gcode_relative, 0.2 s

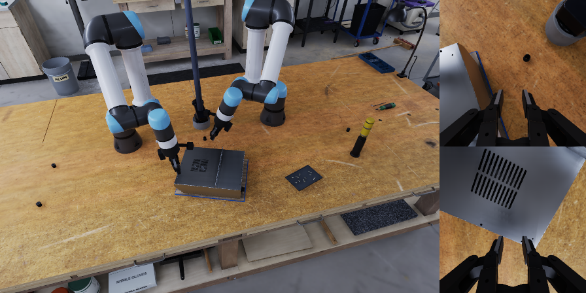R 406 -184 115, 2 13 -99, 100 4 3, 32. L 224 30 104, -25 -26 -93, -73 68 0, 32. Camera 1235 -185 999, -71 17 -69, 25 97 -2

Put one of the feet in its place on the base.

T1 G91 G1 X5.1 Y-32.2 Z-1.7 A1.3 B0.3 C-12.6 S32.0
T2 G91 G1 X-35.6 Y-16.2 Z-16.0 A3.2 B-2.6 C-3.2 S32.0
